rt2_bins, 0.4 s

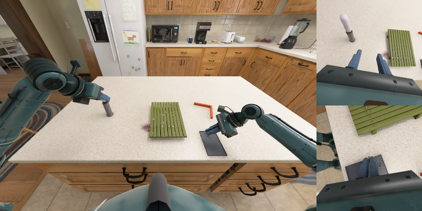R 462 -265 65, 14 56 -82, 99 -14 7, 6. L 491 246 262, 64 -11 -76, -17 -98 0, 45. Base. Head 0 39. Camera 115 0 524, 78 0 -63, 0 -100 0

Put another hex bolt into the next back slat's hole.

0 133 150 144 86 96 193 246 128 128 128 128 128 128 151 128 128 128 128 128
